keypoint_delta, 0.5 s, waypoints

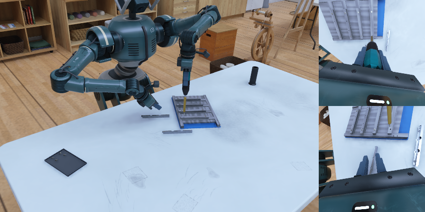R 9 732 1260, 54 71 46, 48 18 -86, 22. L 139 594 1254, 1 100 0, -17 0 -99, 33. Base. Camera 1575, 1 50 86, 100 -3 0

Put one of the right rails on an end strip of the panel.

R522483530456548460442548454 L499506499505500533494500468 B500500500
